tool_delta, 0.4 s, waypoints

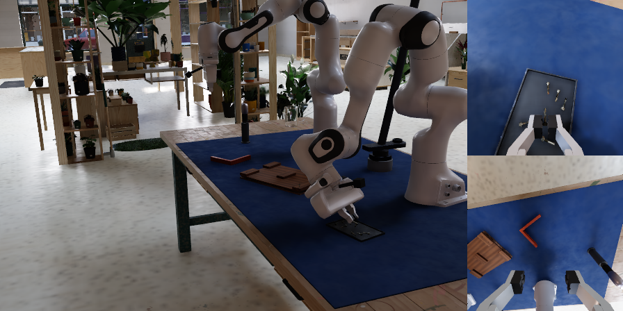R -115 280 2209, 0 100 0, -15 0 99, 50. L 331 569 1360, 50 72 -49, -70 0 -72, 6. Camera 610, -1 26 97, 100 3 0

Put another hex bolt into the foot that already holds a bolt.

R500500500 L457480420523474537494
